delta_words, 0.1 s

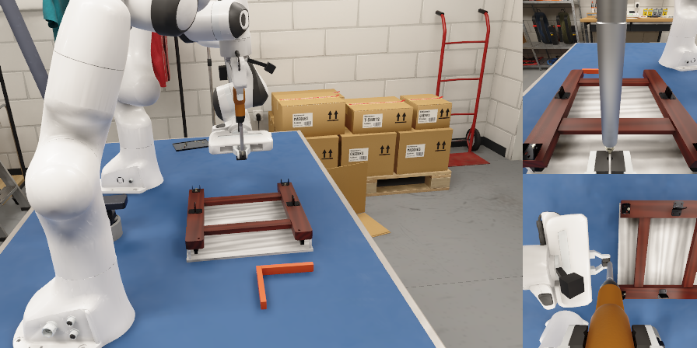R -72 286 1307, 3 100 1, 11 0 -99, 35. L -73 475 1320, 11 24 -96, -99 0 -11, 2. Camera 618, -1 38 93, 100 3 0

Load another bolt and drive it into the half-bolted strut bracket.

R left 1 down 2 away 1 close 35 L right 0 close 2
